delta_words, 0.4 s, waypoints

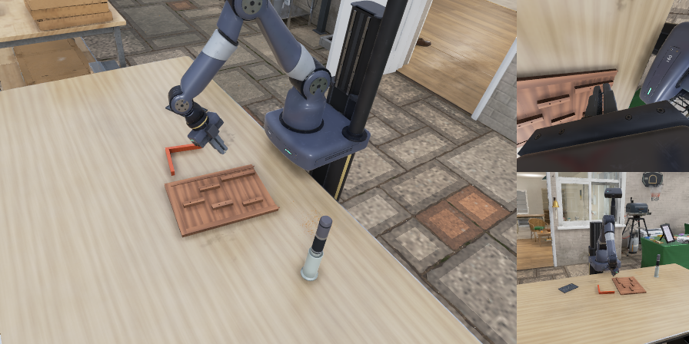R -56 784 950, 56 83 4, 54 -40 74, 6. Base. Camera 1641, 6 68 73, 100 -8 0

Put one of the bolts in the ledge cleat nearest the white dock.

R right 50 down 10 near 80 tipnear 20 ccw 20 tipright 4 close 6 B500500500
